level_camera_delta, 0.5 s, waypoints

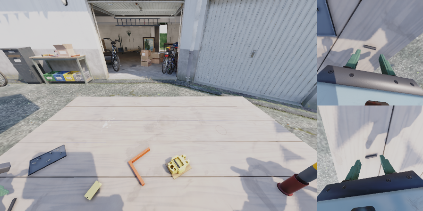R 726 499 180, 0 100 0, -31 0 95, 55. L -579 503 121, 0 100 0, 49 0 -87, 55. Base. Camera 560, 0 56 83, 100 0 0

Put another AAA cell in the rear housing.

R500500500 L503536503500504500500 B500500500
